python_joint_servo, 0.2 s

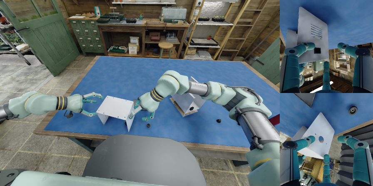R joints 75 27 -78 120 -115 81 51, 368 46 131, -12 54 -84, -96 -26 -3, 69, tips 0 -43 146, 37 22 146, -37 22 146. L joints 36 88 -54 130 -98 30 94, 416 275 131, 51 -61 -61, 51 78 -36, 69, tips 0 43 146, 37 -21 146, -37 -21 146. Torso joints 299. Base. Head 5 47. Camera 104 9 574, 68 6 -73, 9 -100 0
right.servo_j([1.306, 0.470, -1.357, 2.097, -2.012, 1.420, 0.898])
right.gripper.move(0.069)
right.move_thumb(0.000, -0.043, 0.146)
right.move_index(0.037, 0.022, 0.146)
right.move_middle(-0.037, 0.022, 0.146)
left.servo_j([0.622, 1.536, -0.934, 2.278, -1.719, 0.522, 1.633])
left.gripper.move(0.069)
left.move_thumb(0.000, 0.043, 0.146)
left.move_index(0.037, -0.021, 0.146)
left.move_middle(-0.037, -0.021, 0.146)
torso.move(0.299)
base.move(0.000, 0.000, 0.000)
head.move(0.087, 0.814)

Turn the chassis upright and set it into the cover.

right.servo_j([1.239, 0.475, -1.401, 2.077, -2.070, 1.372, 0.881])
left.servo_j([0.562, 1.497, -0.979, 2.236, -1.770, 0.447, 1.635])
